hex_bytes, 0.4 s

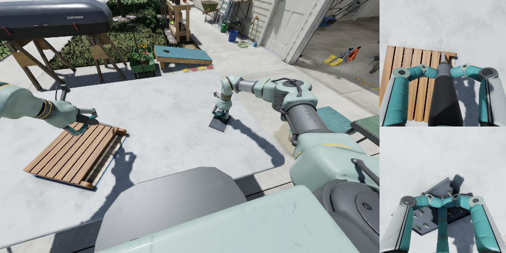R 198 590 566, 0 100 0, 100 0 -4, 0, tips 0 -8 132, 7 4 132, -7 4 132. L -426 396 355, 5 87 50, 90 -25 35, 27, tips 0 24 132, 17 -9 133, -19 -10 133. Base. Head -15 50. Camera 1352, 0 77 63, 100 0 0

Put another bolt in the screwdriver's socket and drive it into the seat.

803811766800800800FFF800800800800800800800800800800800800800800800E9F800800800800800800800800800800800800800800
